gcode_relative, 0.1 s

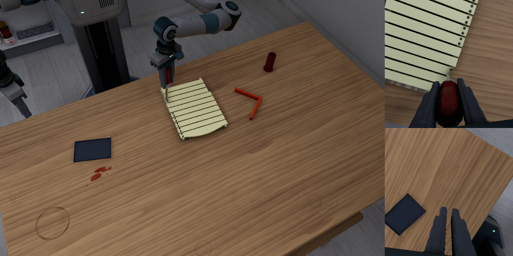R 484 -400 217, 0 0 -100, -94 -35 0, 10. L 505 142 140, 5 -5 -100, 35 -93 6, 32. Base. Camera 1363 -198 1133, -50 27 -82, 46 89 2

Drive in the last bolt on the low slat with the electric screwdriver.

T1 G91 G1 X0.0 Y0.0 Z0.0 A0.0 B0.0 C0.0 S9.8
T2 G91 G1 X-2.0 Y6.1 Z-0.8 A-3.2 B-1.2 C0.0 S0.0
